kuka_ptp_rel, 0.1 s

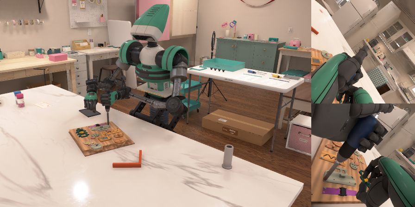R joints 29 28 -29 110 50 -56 -16, 522 -32 96, 22 27 -94, 59 73 35, 3, tips 17 34 106, 18 60 108, 6 43 74, -10 41 65, -21 39 60. L joints 39 26 -70 117 128 78 -9, 517 -11 212, 82 -56 5, -56 -83 -1, 0, tips 65 -95 80, 22 -36 72, 5 -36 73, -11 -29 65, -28 -39 71. Torso joints 225. Base. Camera 1409 1269 713, -70 -63 -34, -68 74 2

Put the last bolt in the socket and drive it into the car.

R: GRIP(3.4)
L: PTP_REL {A1 -0.02, A2 -0.03, A3 -0.03, A4 -0.08, A5 -0.07, A6 -0.01, A7 0.06}
